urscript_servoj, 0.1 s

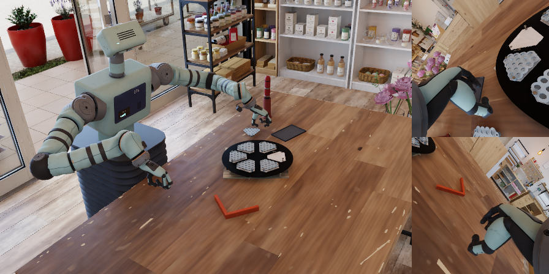R joints 47 75 -30 124 82 -86 72, 504 -259 148, 0 0 -100, 98 18 0, 18, tips 14 18 91, 14 60 92, 5 36 62. L joints 25 67 -11 110 68 -96 87, 516 423 83, -1 1 -100, -88 -47 0, 15, tips 14 -19 91, 15 -57 92, 5 -36 63. Torso joints 187. Base. Camera 1402 -1101 1007, -55 68 -48, 80 59 -7
servoj([0.8128, 1.3007, -0.5255, 2.1608, 1.4271, -1.5005, 1.2532]) # right
rq_move(198) # right
set_thumb([0.014, 0.018, 0.091]) # right
set_index([0.014, 0.060, 0.092]) # right
set_middle([0.005, 0.036, 0.062]) # right
servoj([0.4318, 1.1765, -0.1919, 1.9238, 1.1795, -1.6782, 1.5264]) # left
rq_move(207) # left
set_thumb([0.014, -0.019, 0.091]) # left
set_index([0.015, -0.057, 0.092]) # left
set_middle([0.005, -0.036, 0.063]) # left
set_torso([0.187])
set_base([0.000, 0.000, 0.0000])

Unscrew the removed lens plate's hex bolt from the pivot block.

servoj([0.8121, 1.3013, -0.5249, 2.1611, 1.4272, -1.4995, 1.2527]) # right
set_thumb([0.013, 0.018, 0.091]) # right
set_middle([0.005, 0.036, 0.063]) # right
servoj([0.5355, 1.1400, -0.2354, 1.8533, 1.2064, -1.6099, 1.3244]) # left
rq_move(218) # left
set_thumb([0.014, -0.021, 0.089]) # left
set_index([0.016, -0.052, 0.089]) # left
set_middle([0.005, -0.036, 0.062]) # left
set_base([0.000, 0.000, -0.0003])
